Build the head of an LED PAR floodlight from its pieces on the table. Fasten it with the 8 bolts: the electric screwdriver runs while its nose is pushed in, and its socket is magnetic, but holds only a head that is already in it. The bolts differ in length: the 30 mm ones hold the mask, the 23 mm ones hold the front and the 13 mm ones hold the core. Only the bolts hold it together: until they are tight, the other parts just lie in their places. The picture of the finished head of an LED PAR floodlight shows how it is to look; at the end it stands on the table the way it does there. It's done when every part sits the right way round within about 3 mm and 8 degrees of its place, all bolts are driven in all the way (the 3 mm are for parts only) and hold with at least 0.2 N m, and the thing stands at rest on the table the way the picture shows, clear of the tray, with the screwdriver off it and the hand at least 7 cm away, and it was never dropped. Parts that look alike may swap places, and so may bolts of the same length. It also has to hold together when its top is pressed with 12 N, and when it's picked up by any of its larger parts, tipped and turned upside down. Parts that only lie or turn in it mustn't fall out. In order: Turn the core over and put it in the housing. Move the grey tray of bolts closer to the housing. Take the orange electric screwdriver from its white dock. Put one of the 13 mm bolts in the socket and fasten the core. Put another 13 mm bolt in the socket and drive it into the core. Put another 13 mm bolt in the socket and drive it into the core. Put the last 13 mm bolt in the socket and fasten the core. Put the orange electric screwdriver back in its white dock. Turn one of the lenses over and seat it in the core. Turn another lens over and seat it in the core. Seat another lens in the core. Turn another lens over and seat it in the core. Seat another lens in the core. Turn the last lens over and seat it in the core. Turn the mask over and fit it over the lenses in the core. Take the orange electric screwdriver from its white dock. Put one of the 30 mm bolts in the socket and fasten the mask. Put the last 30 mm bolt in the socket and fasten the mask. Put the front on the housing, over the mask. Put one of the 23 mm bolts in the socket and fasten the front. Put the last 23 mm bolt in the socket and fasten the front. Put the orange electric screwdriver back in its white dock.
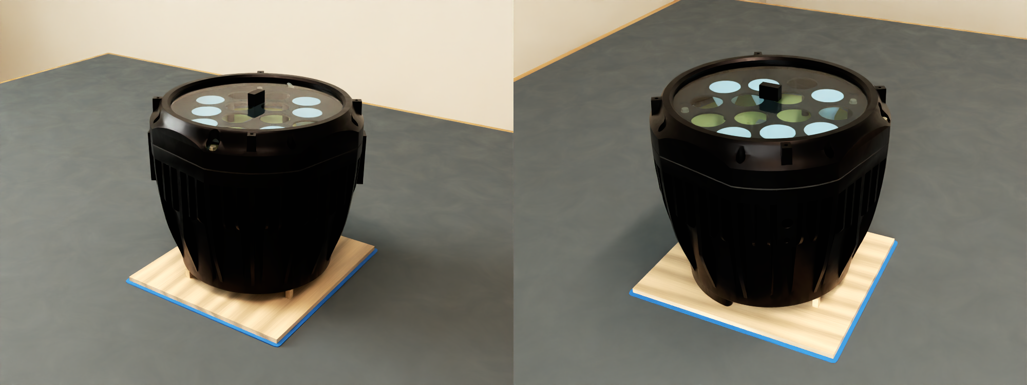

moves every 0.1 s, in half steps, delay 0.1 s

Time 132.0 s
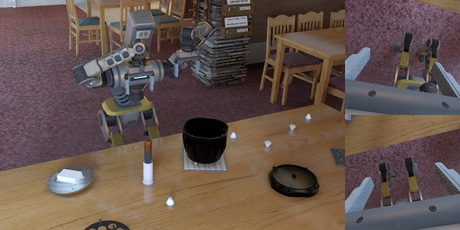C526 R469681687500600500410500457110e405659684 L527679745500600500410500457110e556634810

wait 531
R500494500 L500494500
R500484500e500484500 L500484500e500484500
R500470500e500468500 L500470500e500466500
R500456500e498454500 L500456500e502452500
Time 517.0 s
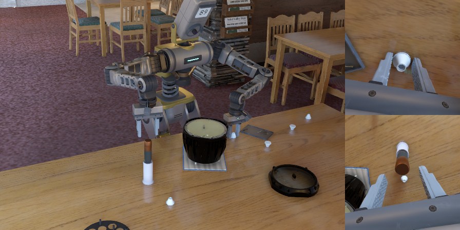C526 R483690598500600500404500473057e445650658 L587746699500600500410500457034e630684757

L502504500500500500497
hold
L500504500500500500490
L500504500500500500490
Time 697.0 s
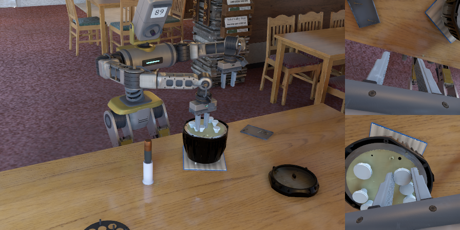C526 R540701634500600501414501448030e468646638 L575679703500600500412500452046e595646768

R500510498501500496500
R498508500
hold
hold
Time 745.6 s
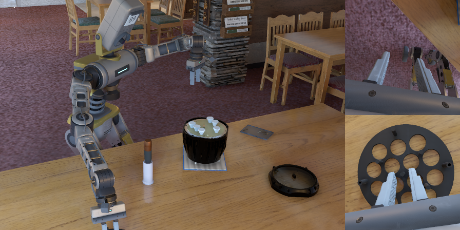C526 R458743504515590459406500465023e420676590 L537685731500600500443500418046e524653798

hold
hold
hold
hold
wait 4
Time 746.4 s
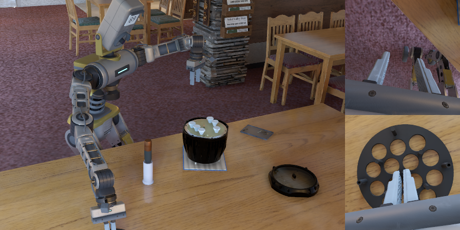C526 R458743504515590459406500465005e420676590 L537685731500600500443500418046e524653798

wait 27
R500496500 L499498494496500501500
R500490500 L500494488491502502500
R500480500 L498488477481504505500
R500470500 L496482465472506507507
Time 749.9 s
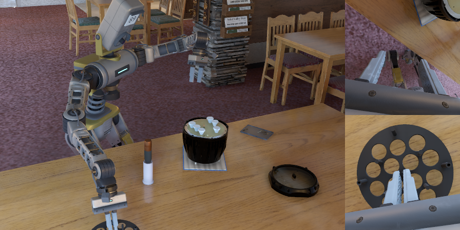C526 R460732505517590459407501464006e414671588 L536679717488593466438466429059e523655800

R545440543503488484500 L496458426442514516500
R554438551503486482500 L496456426442514516506
R560438560504484480500 L495454428442514516500
R563440567506484479500 L496452432442514516500e506522491
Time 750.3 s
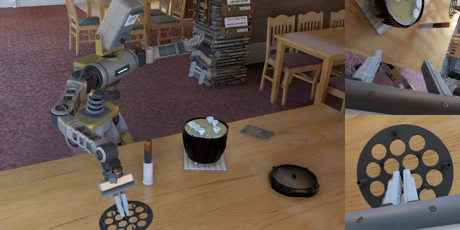C526 R470718515531587463411513456006e404667588 L535669701473568432438434458071e523659800

R562444571506482479500 L498450435442512516500
R561446575504482478500 L498450435442512516500
R563452577504482478500 L495456438444512516500
R563454579504482476500 L495460442451512513500
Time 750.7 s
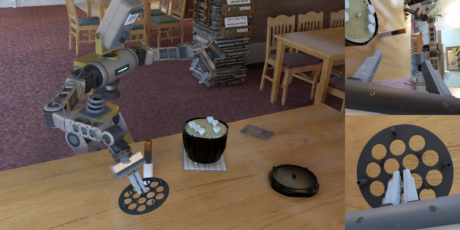C526 R483706531549582471421528446006e398664588 L535659687459531414445416496071e526665796

R560454580504482476500 L492466446459510511500e515552450
R556452582506480477500 L489474449470506509500e514552448
R554450583506480477500e492492500 L486484457480504507500
R553450587504482476500 L485490463489502502500e505532460
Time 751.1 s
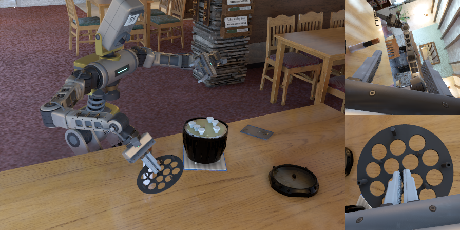C526 R496696548566573482435543437006e395664588 L533652676452503412452415523071e529676785

R551452587505482474500 L485494471
R549454587505480474500 L488500477e502520476
R545452588505480474500 L491498484
R542452593505480474500 L492500490
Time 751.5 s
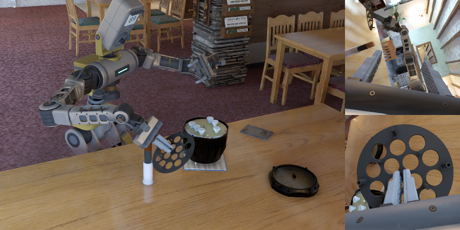C526 R508684570581558496456556430006e394663589 L530651669451500413453416526071e530681777

R541452595505480474500e506496499
R539450595505478474500
R535450596505478474500 L500502500
R529450595505478474500
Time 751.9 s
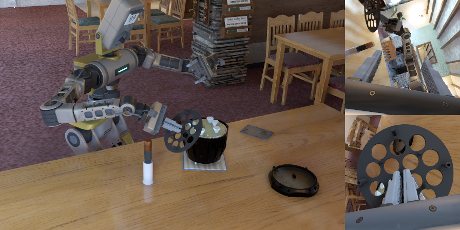C526 R516675588589544509476564427006e395663588 L529651669452500413453416526071e530681777

R525448594505478472500
R525446596506478471500
R524450598508478471500e525506497
R522450598506476471500
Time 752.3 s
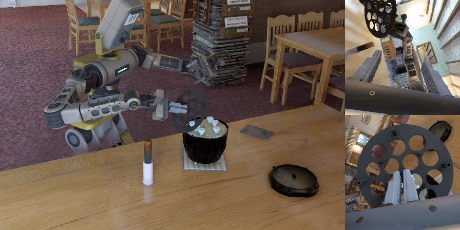C526 R521664609594524525501570428006e399665588 L529651669452501413453416526071e530681777

R518450599506474469500
R514452600506474467500
R505456603507472465500
R499460604507470463500
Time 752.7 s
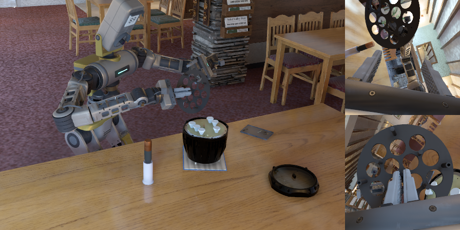C526 R525652633589497546536568436006e409672588 L529651669452501413453416526071e530682777

R493470602507470461500
R490482598507470461500
R488492585507474465500
R487500569506478471500
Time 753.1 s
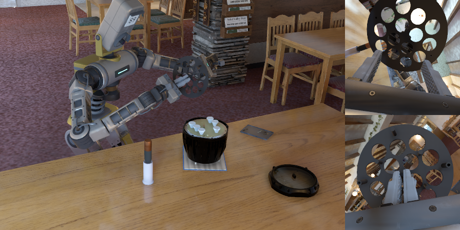C526 R523648652575474561563559449006e419690594 L529651669452501413453416526071e530682777

R489504549504484478500
R492506531503490486500
R497502516501494492500
R499500506
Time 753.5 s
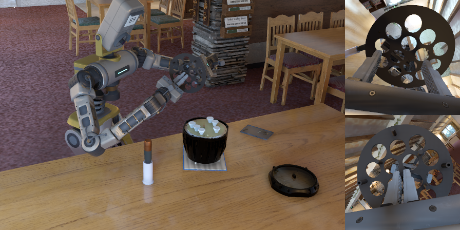C526 R521649661563462568575550457006e427706606 L529651669452501413453416526071e530682777

hold
hold
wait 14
L500500498
L498498491
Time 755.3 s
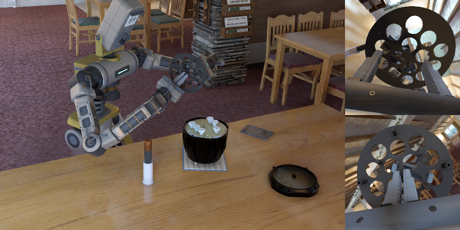C526 R521649661563462568576550458006e428708607 L529651669452501413453416526071e530682777

L493498484
L488496477500498502500
L488496475
L492498478
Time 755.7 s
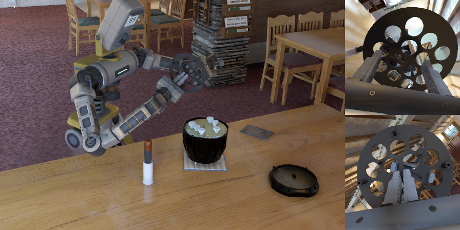C526 R521649661563462568576550458006e428708607 L528651666452500412453415525071e531682775

L495500485
L496500491
L497500495
hold
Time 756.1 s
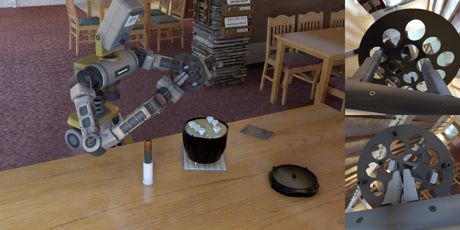C526 R521649661563462568576550458006e428708607 L526650662452500412453415525071e531682772

hold
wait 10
L499500496
L496500491
L496500491
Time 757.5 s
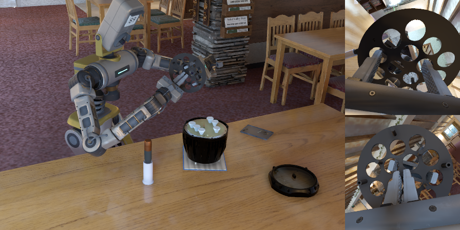C526 R521649661563462568576550458006e428708607 L526650662452500412453415525071e532682772

hold
hold
hold
hold
L500500500500500500460
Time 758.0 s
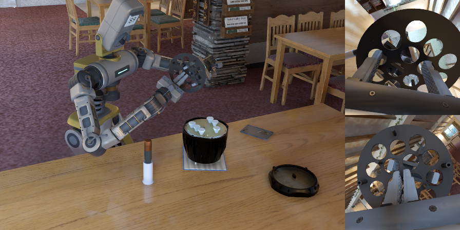C526 R521649661563462568576550458006e428708607 L526650660452500412453415525071e532682771

L500500500500500500460
L500500500500500500490
L500500500500500500490
L500500500500500500490
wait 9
R500500500500500500515
R500500500500500500511
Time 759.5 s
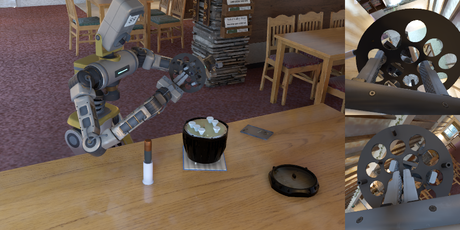C526 R521649661563462568576550458006e428708607 L526650660452500412453415525064e532682771

hold
hold
hold
hold
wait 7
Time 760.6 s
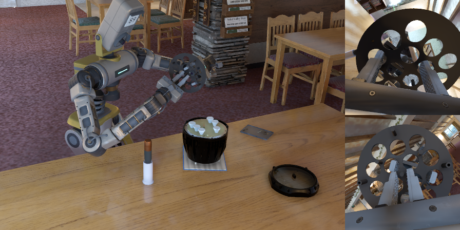C526 R521649661563462568576550458017e428708607 L526650660452500412453415525064e532682771

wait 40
R498502500
R494504497
R490506490
R483510483 L500500502
R476514475e465506500 L503500505
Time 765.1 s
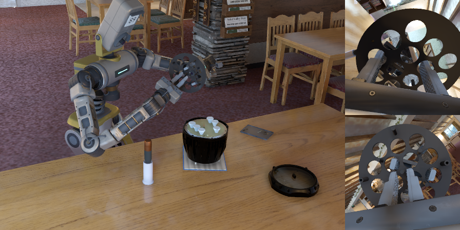C526 R520650660563462568576550458017e426708607 L526650661452500412453415525064e532682771

R469520468498500500500 L506498511
R464524463494500497500 L511500518502500500500
R465526461487500493500 L514504521506500503500
R469522462476500489500 L516506521513502508500
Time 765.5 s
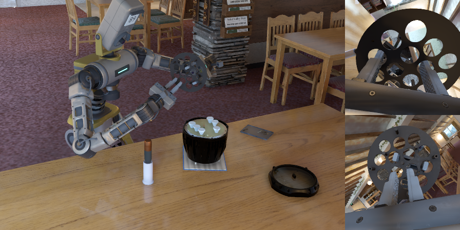C526 R512655652562464570577546455017e415711608 L528651664452501412454414524064e531681773

R474520465466500484500 L515510515521504516500
R479518470457498478505 L513518508528506522500e508470500
R484516475450498474500 L511526498538508525500
R486514477444500473509e503468474 L508528491547506529500
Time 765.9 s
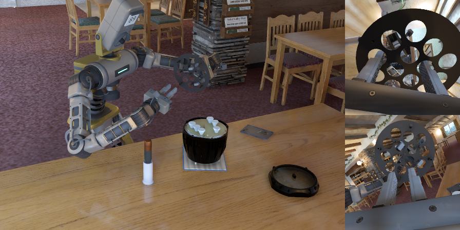C526 R507658645558475578581523447022e413710606 L530654666449510415466407510064e532677774

R488514477442500471500 L507532487553504530500
R488514477442498471511 L507532485556500527500
R490514480444498471500 L507532485556496525500
R491514482444496471510 L507532485557492521500
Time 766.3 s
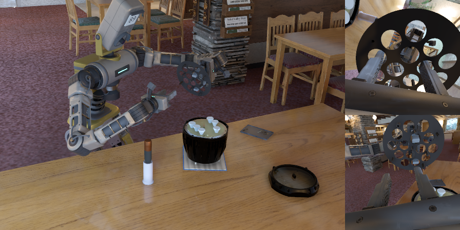C526 R504661641554498584582481446042e415703601 L532660663443531424486405472064e534669768

R493514484444496471500e504470480 L507534485557490519500
R493514484445496469511 L509534485558486515500
R495514485445496469500 L510532488559482511500
R496512487445494469511 L510530488557478509500e496448455
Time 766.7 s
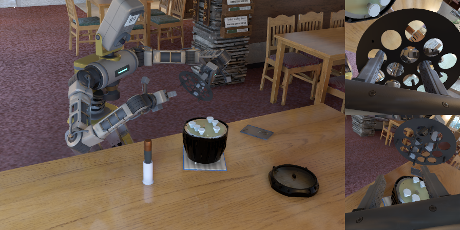C526 R503664637554521581575444465063e416697598 L534668660443554438502425433064e535660758

R500514490444494471500 L510530488556474506500
R502514490444494471511 L510530490555470502500
R503512493444494471500 L512530490553468498500
R505510495442494471509 L512528488550464495500
